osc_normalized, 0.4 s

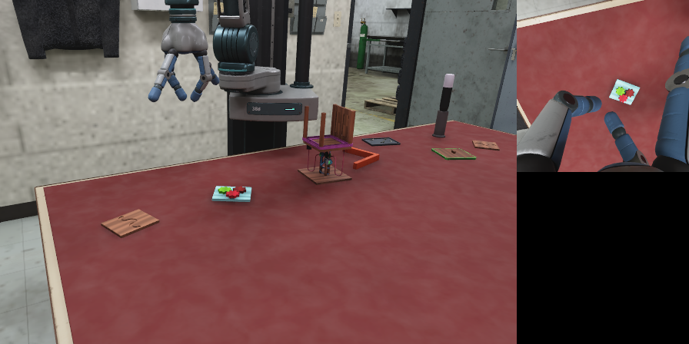R 506 -190 1005, -1 3 -100, 47 88 2, 13, tips 0 -16 158, 124 0 138, 0 16 157, -124 0 138. Base. Camera 1457 -63 1169, -93 4 -36, 4 100 2

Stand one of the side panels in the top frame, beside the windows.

[0.073, 0.215, 0.002, 0.001, 0.001, 0.105, 0.82, 0.000, 0.000, 0.000, 0.000, 0.000, 0.000, 0.000, 0.000, 0.000, 0.000, 0.000, 0.000, 0.030, 0.000, -0.051]
